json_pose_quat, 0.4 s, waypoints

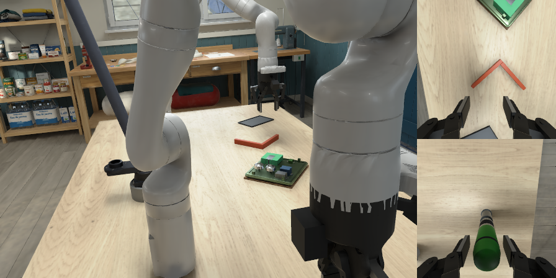R 239 -688 964, 3 0 -100, 0 -100 0, 57. L 479 298 911, 0 0 -100, -100 0 0, 56. Camera 71 -945 1265, 12 93 -34, 99 -16 -7
{"right": {"position": [0.239, -0.688, 0.964], "rotation": [0.002, 1.000, 0.000, 0.014], "gripper": 0.057}, "left": {"position": [0.479, 0.298, 0.911], "rotation": [0.001, 0.706, -0.708, -0.001], "gripper": 0.056}}

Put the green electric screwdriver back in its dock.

{"right": {"position": [0.238, -0.688, 1.010], "rotation": [0.002, 1.000, 0.000, 0.015]}}
